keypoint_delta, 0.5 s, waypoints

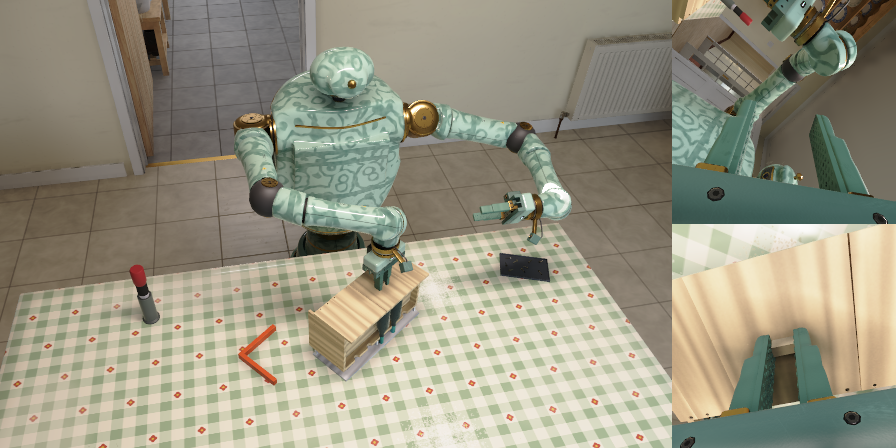R 132 1127 1029, 0 100 0, -69 1 -72, 17. L 387 986 1144, -98 0 -19, 10 -86 -49, 44. Base. Camera 1318, 1 67 74, 100 -1 0

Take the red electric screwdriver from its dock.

R499497500513501513489501489 L500500500499500500499500500 B500500500
